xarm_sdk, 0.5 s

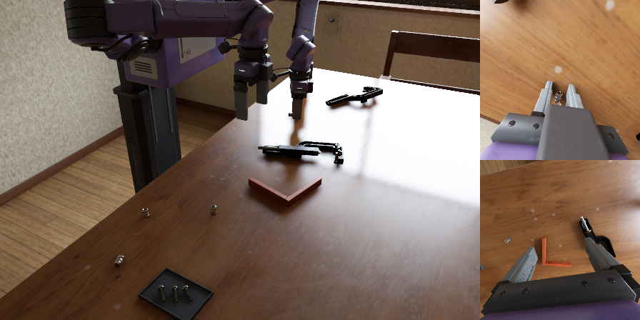R 440 -220 182, 0 0 -100, 0 100 0, 94. L 420 132 14, 0 0 -100, 45 -89 0, 30. Camera 874 -1033 600, -43 73 -53, 87 50 -1
right.set_servo_cartesian([440.2, -220.0, 181.9, 179.9, 0.1, 179.9])
right.set_gripper_position(850)
left.set_servo_cartesian([420.1, 132.3, 13.7, 179.9, 0.2, 26.7])
left.set_gripper_position(272)

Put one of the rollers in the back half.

right.set_servo_cartesian([440.1, -219.9, 181.8, 179.8, 0.0, 179.9])
left.set_servo_cartesian([420.1, 132.7, 13.2, 179.9, 0.1, 26.8])
left.set_gripper_position(10)
